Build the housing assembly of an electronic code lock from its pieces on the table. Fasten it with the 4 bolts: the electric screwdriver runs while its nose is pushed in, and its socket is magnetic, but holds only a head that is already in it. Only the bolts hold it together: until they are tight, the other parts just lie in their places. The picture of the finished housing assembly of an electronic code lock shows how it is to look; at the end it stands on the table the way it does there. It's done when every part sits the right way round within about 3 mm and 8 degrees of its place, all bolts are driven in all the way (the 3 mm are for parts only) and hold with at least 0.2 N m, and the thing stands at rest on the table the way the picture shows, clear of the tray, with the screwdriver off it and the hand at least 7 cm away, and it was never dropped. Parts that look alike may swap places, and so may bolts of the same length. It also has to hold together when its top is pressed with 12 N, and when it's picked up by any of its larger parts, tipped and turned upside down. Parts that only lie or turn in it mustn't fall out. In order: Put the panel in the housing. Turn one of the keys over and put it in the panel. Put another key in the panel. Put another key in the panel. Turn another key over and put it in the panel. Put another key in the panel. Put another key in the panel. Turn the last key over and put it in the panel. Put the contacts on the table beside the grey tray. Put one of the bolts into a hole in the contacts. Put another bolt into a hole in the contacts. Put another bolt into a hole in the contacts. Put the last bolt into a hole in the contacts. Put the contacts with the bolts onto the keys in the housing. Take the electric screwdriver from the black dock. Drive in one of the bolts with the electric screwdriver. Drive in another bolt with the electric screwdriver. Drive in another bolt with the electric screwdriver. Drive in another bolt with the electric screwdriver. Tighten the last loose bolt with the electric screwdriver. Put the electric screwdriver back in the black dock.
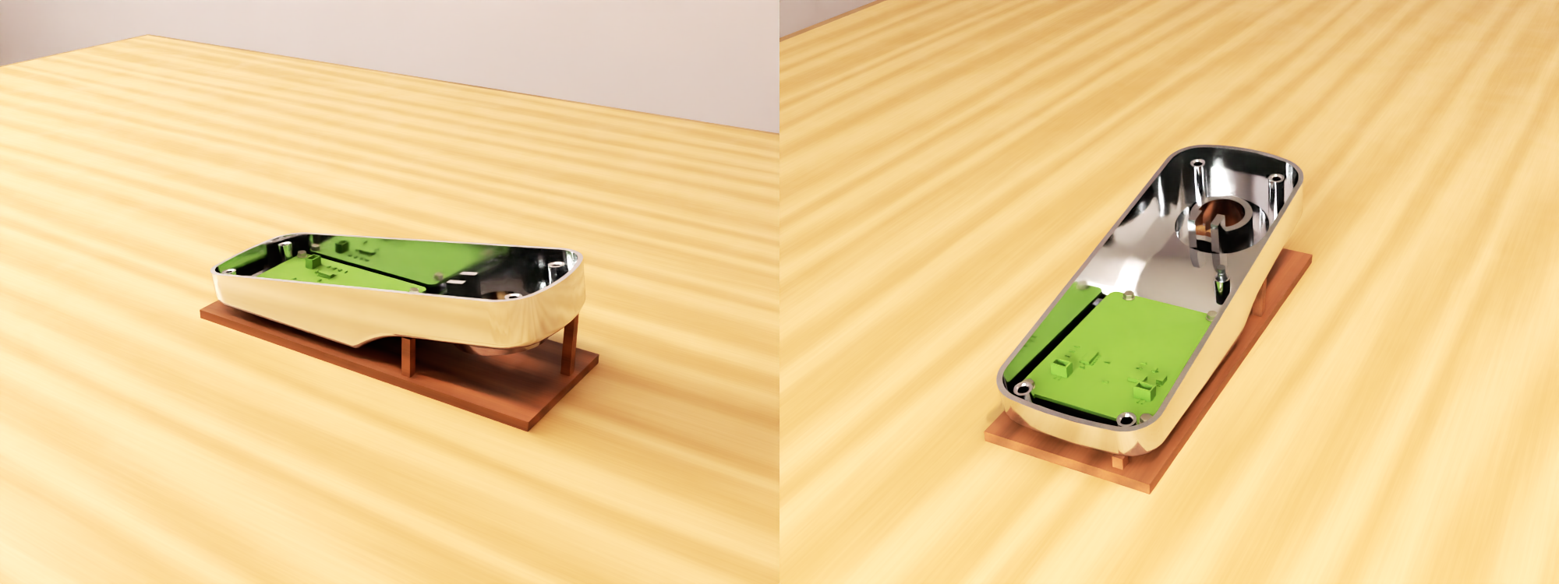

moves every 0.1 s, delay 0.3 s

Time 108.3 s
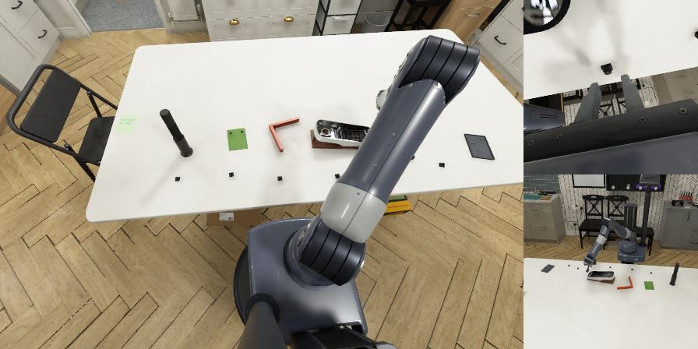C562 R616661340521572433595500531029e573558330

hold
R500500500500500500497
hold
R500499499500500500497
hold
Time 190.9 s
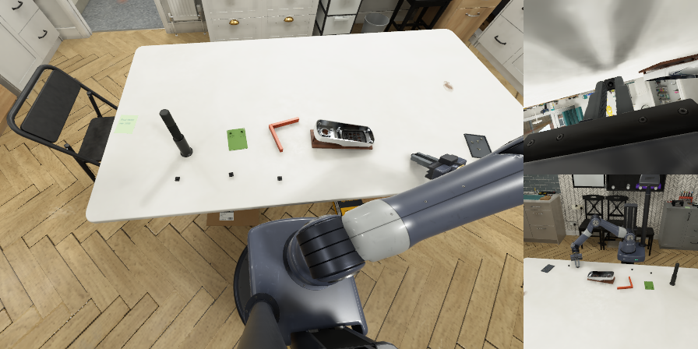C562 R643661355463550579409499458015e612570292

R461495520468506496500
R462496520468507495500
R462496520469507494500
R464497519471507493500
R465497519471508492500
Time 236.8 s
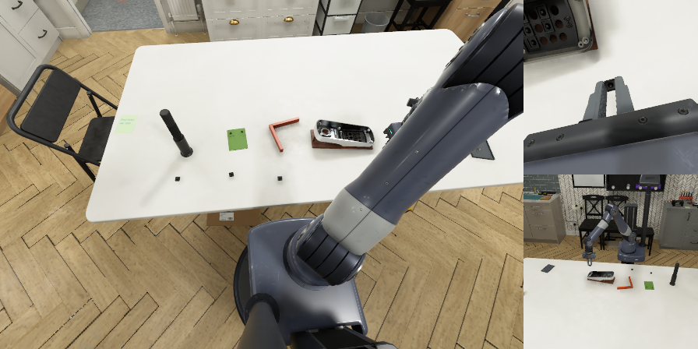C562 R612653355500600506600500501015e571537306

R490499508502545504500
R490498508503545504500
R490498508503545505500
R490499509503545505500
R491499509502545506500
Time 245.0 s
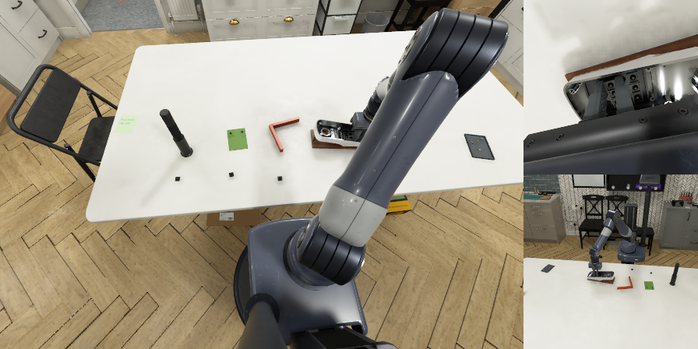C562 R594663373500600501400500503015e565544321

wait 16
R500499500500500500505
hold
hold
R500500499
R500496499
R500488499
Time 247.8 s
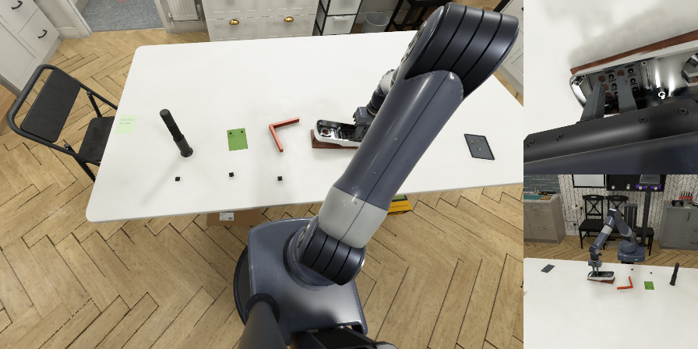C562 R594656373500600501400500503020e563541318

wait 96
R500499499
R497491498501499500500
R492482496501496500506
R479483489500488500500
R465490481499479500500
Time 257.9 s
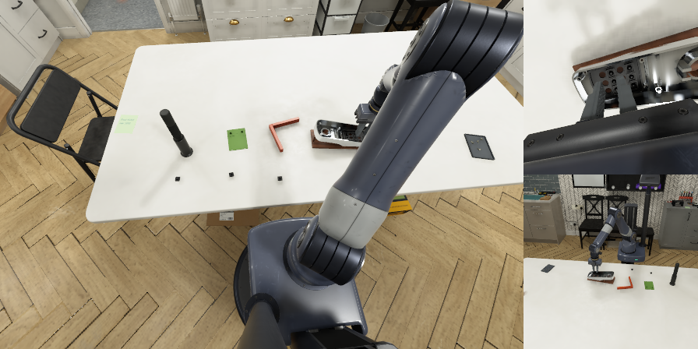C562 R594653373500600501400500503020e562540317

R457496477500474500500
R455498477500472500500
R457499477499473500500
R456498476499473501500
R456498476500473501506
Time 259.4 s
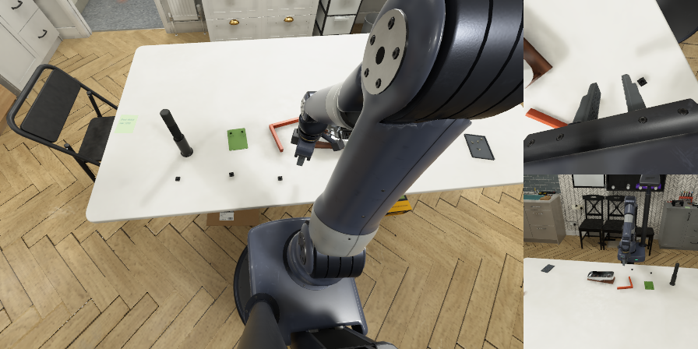C562 R531647341500600501473501404034e534523288

R491524496499494501505
R499516500
R501506500
R501500500501501500497
hold
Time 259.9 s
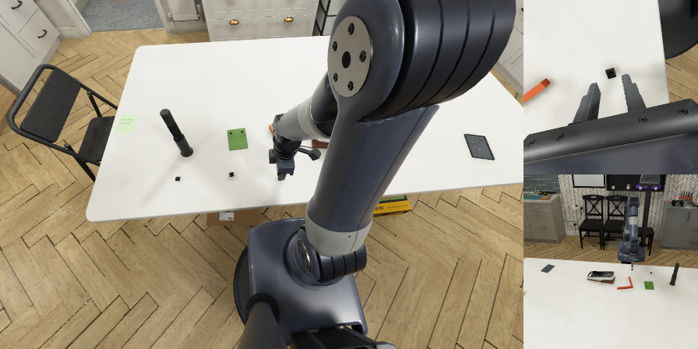C562 R517657334500600500504500400038e528525294

R500500500
hold
hold
hold
hold
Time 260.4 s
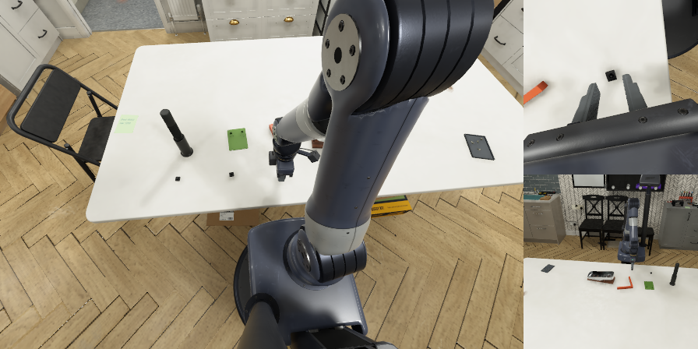C562 R517658334499600501504501400036e528525295

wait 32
R501501499500500500497
R501508499500499501508
R501516500
R501517500499499500497
R500513499
R500507499500500500497
hold
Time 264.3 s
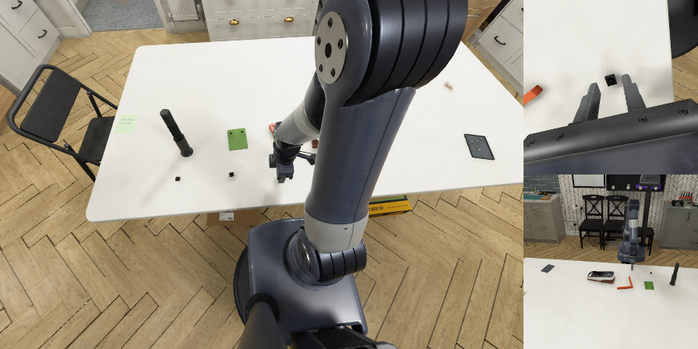C562 R517663334499600500505500400034e527527300

R501500500501500500497
hold
R500500500500500500497
hold
R500500500500500500497
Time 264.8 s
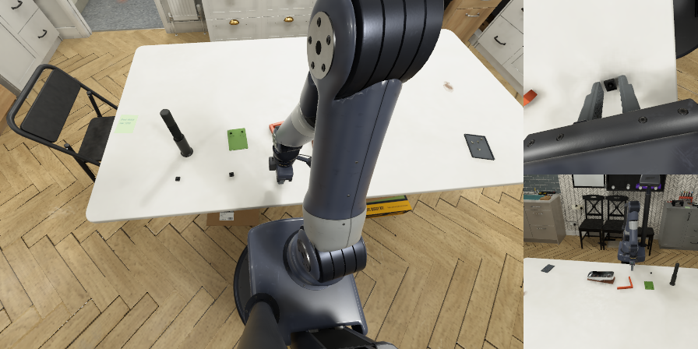C562 R517666334499600500505500400025e526529304

hold
R501499500500500500497
hold
R501500500500500500497
hold
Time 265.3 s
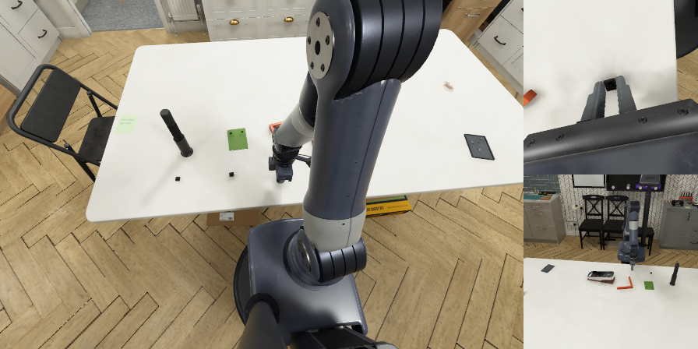C562 R517666334499600500505500400016e526529304

hold
hold
R500500499
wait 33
R502495501500499500500
R505484502500497500500
R514478507499493501500
R528479516498486501500
R538484522497481501500
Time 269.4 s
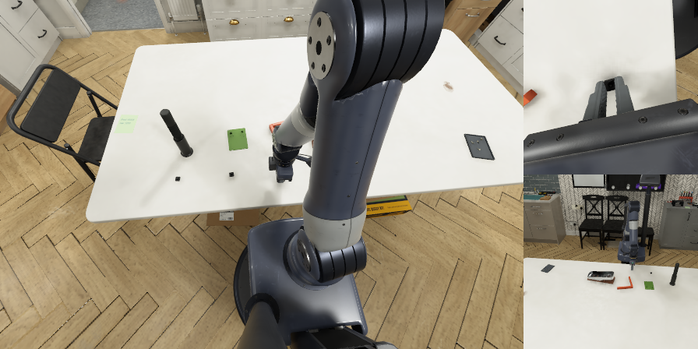C562 R517665334499600500506500400015e526528303

R542487523496478500500
R544488524496477500500
R544488523497477501500
R542489522497478502500
R542489523497477502500
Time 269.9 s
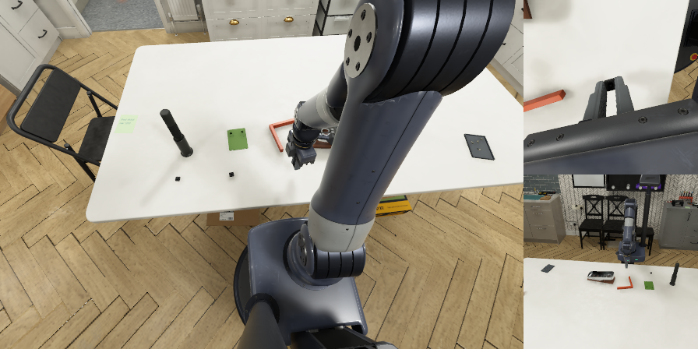C562 R533655342499600496533496406015e535526299

R542488523497477501500
R541488522497478501500
R543487523496477502500
R543487524496477503500
R542488524497478503500
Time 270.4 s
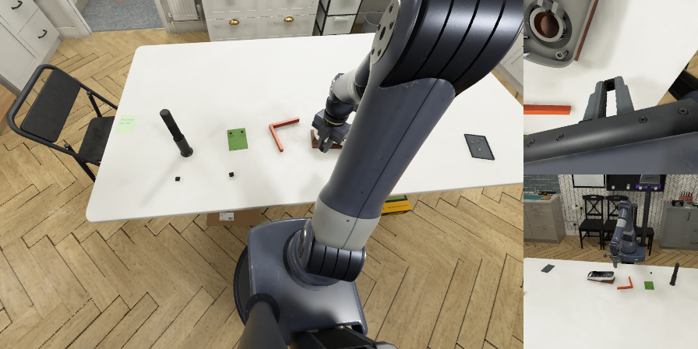C562 R556648355499599489569493428015e544529305

R542489523497478503500
R543492522497478504500
R543498522497478504500
R538510519498480503500
R527525514498485503500
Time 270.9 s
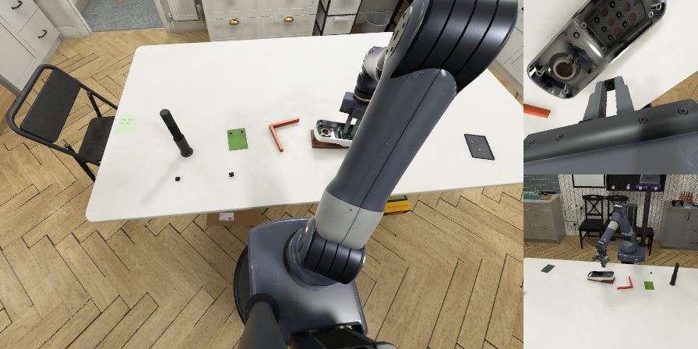C562 R579642368500598482593494464015e554536314

R516532509499490502500
R507529504
R502520501
hold
R500502499
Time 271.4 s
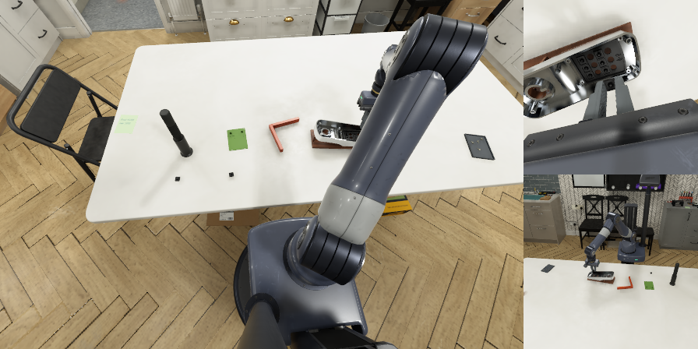C562 R597650377500597478600500496015e565549326

hold
hold
hold
hold
hold
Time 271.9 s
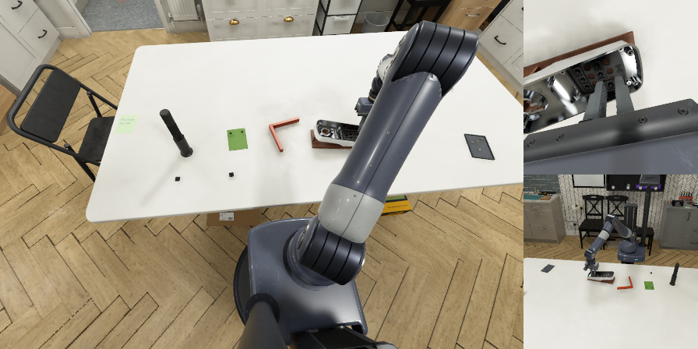C562 R597655378500598478600499497015e566551328

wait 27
R500503500499500500500
R501511501496500500500
R501515501496500501500
R501513500498500501500
R501508499
hold
R500500499
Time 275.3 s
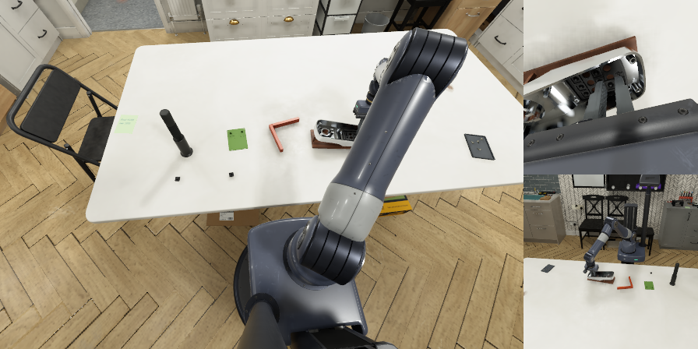C562 R598660378499597474600500497015e567555331

R500500500
hold
R500500500501500500500
R500501499503499499500
R500500499505499499500
R500500499507500499500
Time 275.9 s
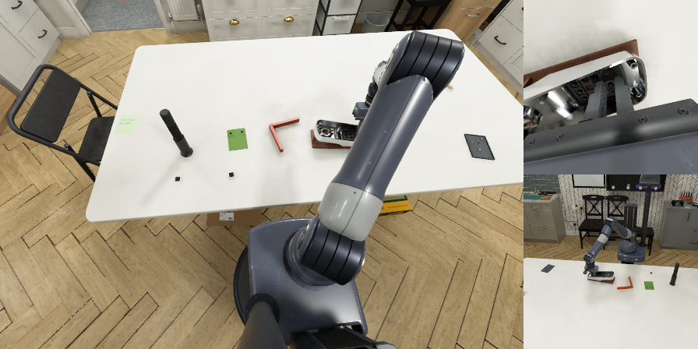C562 R598662378499596474600500497015e568557332

R500500499508500498500
R500500499509500498500
R500501499511500498500
R500500499510500498500
R500500499508500498500
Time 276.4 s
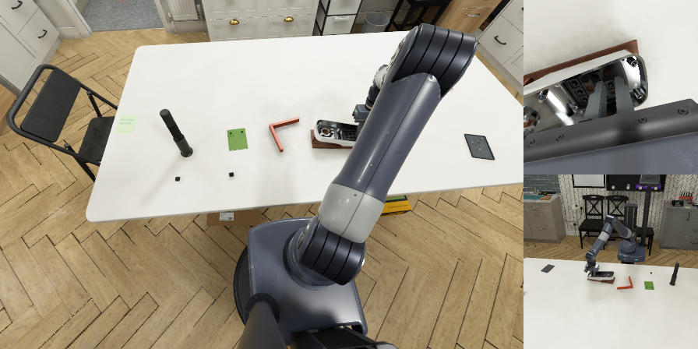C562 R598663378502599485600498497015e567553329

R500501499504500499500
R500500499
hold
R500500499500500500500
hold
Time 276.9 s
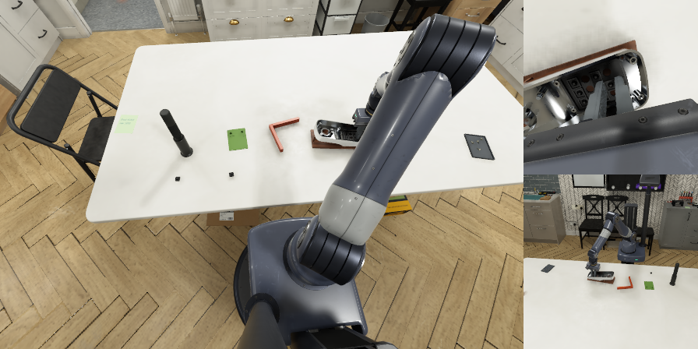C562 R598663378505600499600495497015e566547324

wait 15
R500500500500500500505
hold
hold
hold
R500497499
R500489499
R500481500
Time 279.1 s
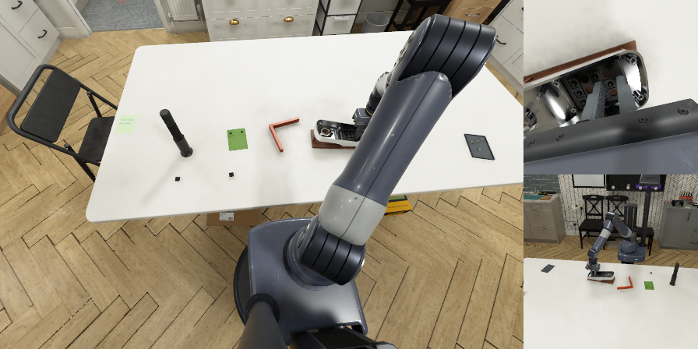C562 R598663378505600499600495497020e566547324

R499478500
R499481501
R499489500
hold
hold
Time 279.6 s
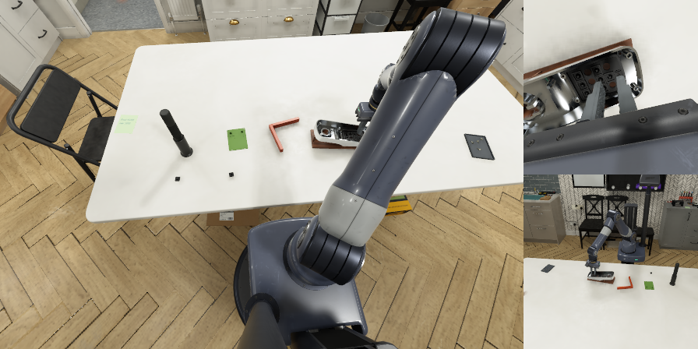C562 R598655378505600499600495497020e564544321

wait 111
R500498500
R499488500
R496477499500501500504
R485471495501504500500
R473473490501508500500
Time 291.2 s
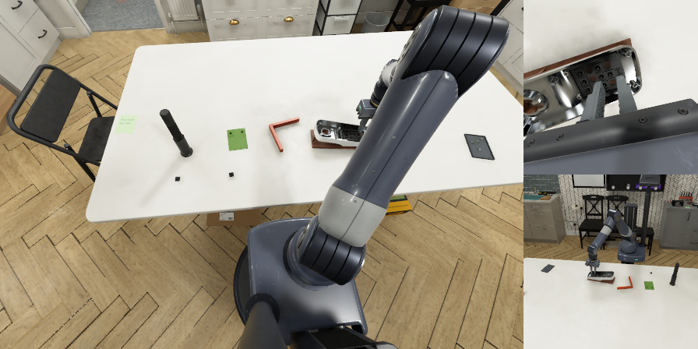C562 R598653378505600499600495497020e563543320

R463483486500512500500
R456495484500514500500
R454503484501515500500
R452505484501515501504
R452505484500515501500
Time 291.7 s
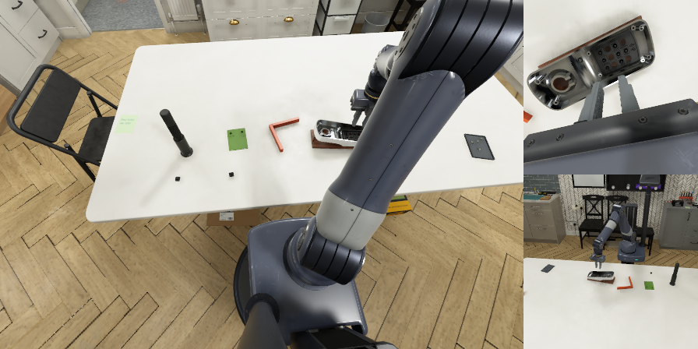C562 R584641374504600499598495483024e555535312

R452505484500515501500
R452505485501514501500
R452504484501514501500
R452504482500515501500
R453504482500515500504
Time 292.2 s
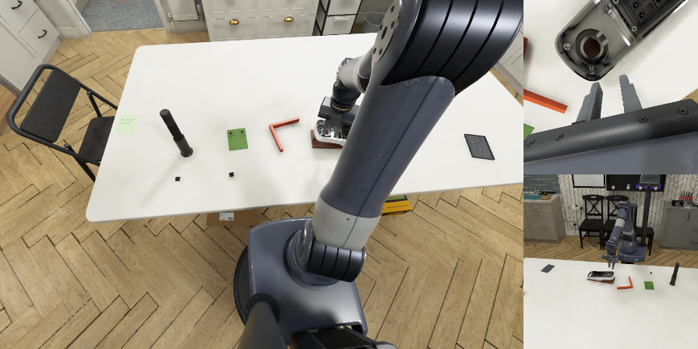C562 R558644365503600499589497455028e544529305

R452504482501514500500
R452504483501514501500
R454504484500515501500
R454504485500515501500
R454504485501514501500
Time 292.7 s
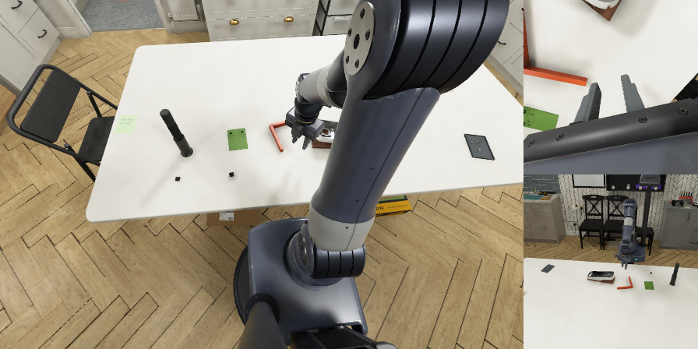C562 R531647356503600500574498433032e534526300

R454504484501515501504
R454505484501515501500
R453506485500515502500
R453505486500515502500
R452505487500515501500
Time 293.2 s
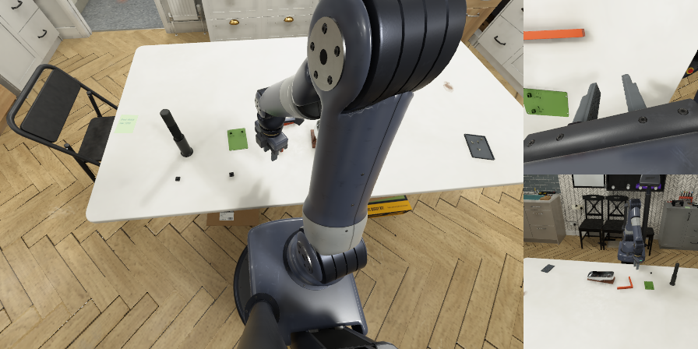C562 R505649347502600500552499415036e525526297

R453506486500514501500
R456507486501513501500
R470512490501509501500
R483517496500505501500
R494513499
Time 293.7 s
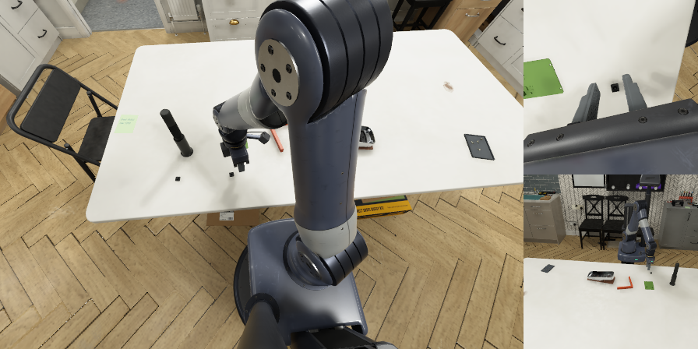C562 R480653339501600500527500404036e513528297

hold
hold
hold
hold
hold
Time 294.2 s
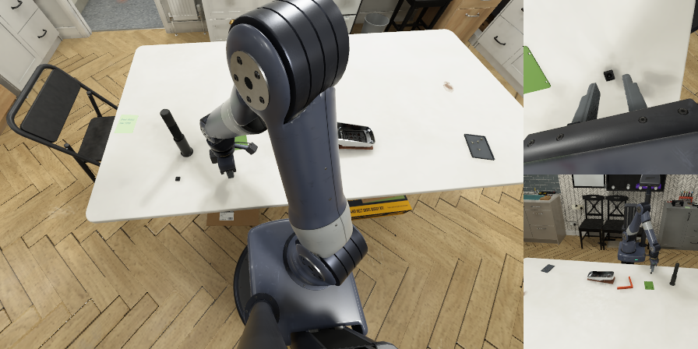C562 R473658337500600500520500402036e506532300

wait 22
R501500500500500500497
R501506501500500500496
R502515502
R502517501500500501497
R502515500
R501509500500500500497
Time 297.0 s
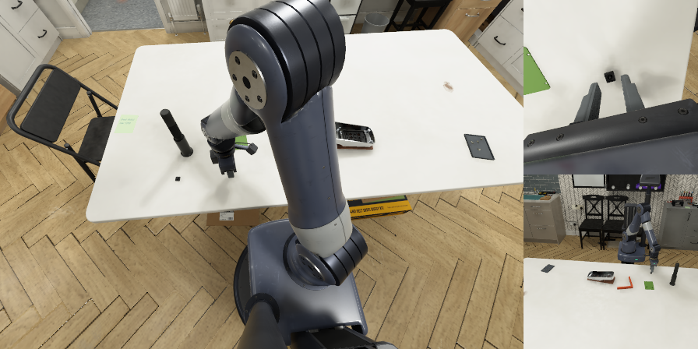C562 R473660338500600500520500402032e506532301

hold
R500500500500500500497
R501499499
R501499499500500501497
hold
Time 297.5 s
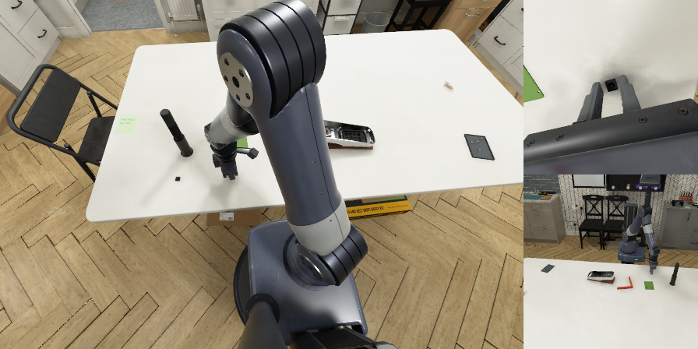C562 R473666338500600500520500402023e503535305

R501500500500500500497
hold
R501499500500500500497
hold
R501500500500500500497
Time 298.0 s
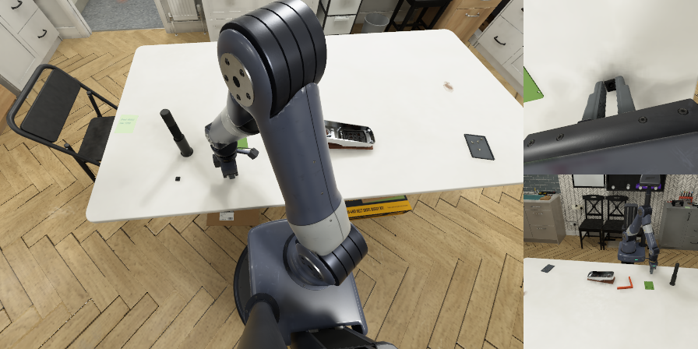C562 R473666338499600500520500402017e503535305

hold
hold
R501499499500500500508
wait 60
R501492500
R502481500500501500500
R511473502500506500500
R524469505500512500500
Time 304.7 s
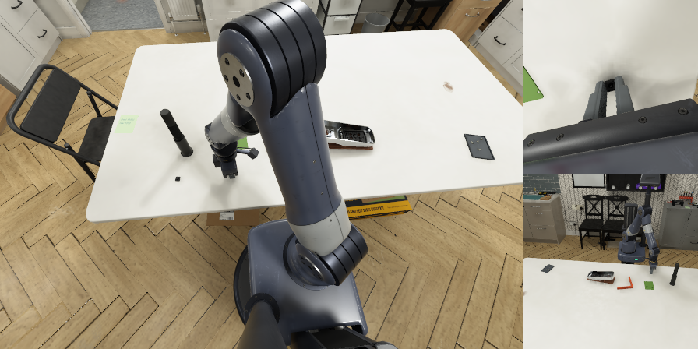C562 R474665338500600500520500402015e503535305

R536475507499517500500
R544486508499520500500
R547493510499522499500
R547496511499523499500
R547497511499524499500
